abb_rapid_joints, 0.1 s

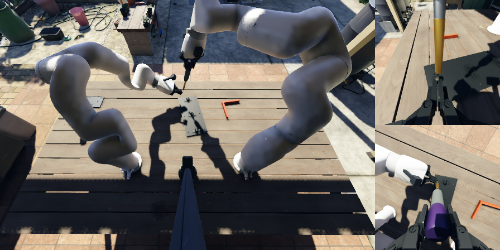R joints 25 7 8 95 8 70 8, 507 -10 320, 3 20 -98, 38 -91 -17, 34. L joints -20 29 34 122 65 50 -136, 513 61 99, -7 -86 -50, -100 9 0, 2. Camera -97 0 788, 46 0 -89, 0 -100 0
T_ROB_R: MoveAbsJ [25.2,7.3,7.5,95.5,8.4,69.6,8.1], vmax, fine, tool0;
T_ROB_R: g_MoveTo 34.4;
T_ROB_L: MoveAbsJ [-20.0,29.0,34.4,121.7,64.7,49.8,-135.9], vmax, fine, tool0;
T_ROB_L: g_MoveTo 2.0;

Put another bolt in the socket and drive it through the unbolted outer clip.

T_ROB_R: MoveAbsJ [25.2,7.3,7.5,95.4,8.4,69.7,8.1], vmax, fine, tool0;
T_ROB_R: g_MoveTo 0.0;
T_ROB_L: MoveAbsJ [-20.0,28.4,34.6,121.8,64.8,49.9,-135.6], vmax, fine, tool0;
T_ROB_L: g_MoveTo 0.0;
